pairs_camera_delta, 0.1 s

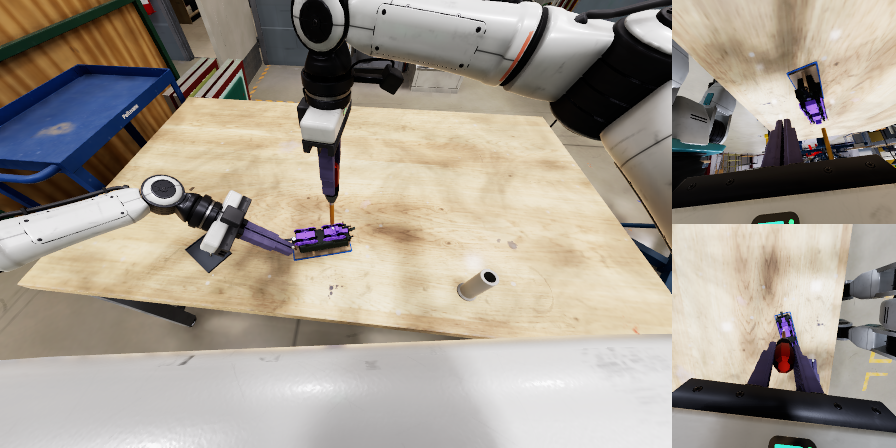R -10 -86 458, 0 56 83, -23 81 -55, 30. L -115 58 529, 78 43 45, 13 -83 55, 2. Base. Head -2 56. Camera 584, 0 -56 -83

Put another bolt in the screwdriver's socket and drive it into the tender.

R: position x=-16 y=-2 z=-25 rotation rx=+0.0 ry=+1.1 rz=+1.7 grip=-10 | L: position x=+0 y=+0 z=+0 grip=-2 | base forward=+0 left=+0 turn_left=+0.0
